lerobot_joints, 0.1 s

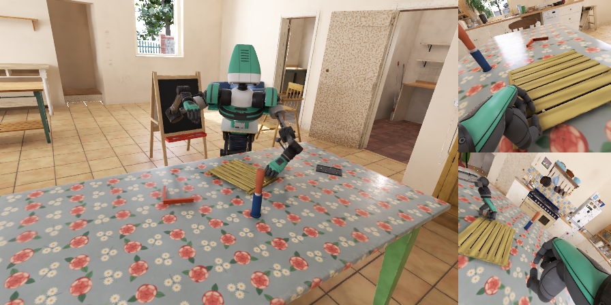R joints 53 54 -11 113 75 -79 -1, 552 -241 1009, 21 15 -97, 79 55 25, 1, tips 18 35 106, 18 59 108, 6 44 74, -10 40 66, -21 39 59. L joints 59 21 -18 59 66 -81 -27, 642 171 771, -26 -32 -91, -78 63 0, 1, tips 18 -36 105, 18 -59 107, 7 -45 63, -10 -43 56, -21 -42 51. Torso joints 169. Base. Camera 1931 0 1424, -92 -3 -38, -6 100 6
{"right_j1.pos": 53.1, "right_j2.pos": 54.3, "right_j3.pos": -10.8, "right_j4.pos": 113.1, "right_j5.pos": 75.2, "right_j6.pos": -78.8, "right_j7.pos": -1.0, "right_grip.pos": 2, "right_thumb_x.pos": 17.8, "right_thumb_y.pos": 34.9, "right_thumb_z.pos": 106.2, "right_index_x.pos": 18.2, "right_index_y.pos": 59.0, "right_index_z.pos": 108.1, "right_middle_x.pos": 6.3, "right_middle_y.pos": 43.7, "right_middle_z.pos": 74.2, "right_ring_x.pos": -9.6, "right_ring_y.pos": 40.1, "right_ring_z.pos": 66.0, "right_little_x.pos": -20.9, "right_little_y.pos": 38.9, "right_little_z.pos": 59.3, "left_j1.pos": 59.0, "left_j2.pos": 21.0, "left_j3.pos": -18.3, "left_j4.pos": 59.1, "left_j5.pos": 66.4, "left_j6.pos": -80.7, "left_j7.pos": -26.6, "left_grip.pos": 1, "left_thumb_x.pos": 17.8, "left_thumb_y.pos": -35.7, "left_thumb_z.pos": 105.1, "left_index_x.pos": 18.3, "left_index_y.pos": -59.3, "left_index_z.pos": 107.0, "left_middle_x.pos": 6.7, "left_middle_y.pos": -44.7, "left_middle_z.pos": 62.8, "left_ring_x.pos": -10.1, "left_ring_y.pos": -43.0, "left_ring_z.pos": 55.9, "left_little_x.pos": -21.5, "left_little_y.pos": -41.9, "left_little_z.pos": 51.3, "t1.pos": 168.9, "forward.pos": 0.0, "left.pos": 0.0, "turn_left.pos": 0.0}

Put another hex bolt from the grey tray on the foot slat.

{"right_j1.pos": 53.0, "right_j2.pos": 54.3, "right_j3.pos": -10.8, "right_j4.pos": 113.1, "right_j5.pos": 75.2, "right_j6.pos": -78.7, "right_j7.pos": -1.0, "right_grip.pos": 2, "right_thumb_x.pos": 17.7, "right_thumb_y.pos": 34.2, "right_thumb_z.pos": 106.3, "right_index_x.pos": 18.2, "right_index_y.pos": 59.0, "right_index_z.pos": 108.1, "right_middle_x.pos": 6.0, "right_middle_y.pos": 43.7, "right_middle_z.pos": 73.8, "right_ring_x.pos": -9.7, "right_ring_y.pos": 40.6, "right_ring_z.pos": 65.2, "right_little_x.pos": -20.8, "right_little_y.pos": 38.9, "right_little_z.pos": 59.4, "left_j1.pos": 59.4, "left_j2.pos": 21.2, "left_j3.pos": -18.2, "left_j4.pos": 59.8, "left_j5.pos": 66.4, "left_j6.pos": -81.4, "left_j7.pos": -25.8, "left_grip.pos": 2, "left_thumb_x.pos": 17.8, "left_thumb_y.pos": -34.7, "left_thumb_z.pos": 106.1, "left_index_x.pos": 18.4, "left_index_y.pos": -59.0, "left_index_z.pos": 107.5, "left_middle_x.pos": 6.7, "left_middle_y.pos": -44.2, "left_middle_z.pos": 65.8, "left_ring_x.pos": -10.0, "left_ring_y.pos": -41.5, "left_ring_z.pos": 58.4, "left_little_x.pos": -21.1, "left_little_y.pos": -41.2, "left_little_z.pos": 51.4, "t1.pos": 168.9, "forward.pos": 0.0, "left.pos": 0.0, "turn_left.pos": 0.0}
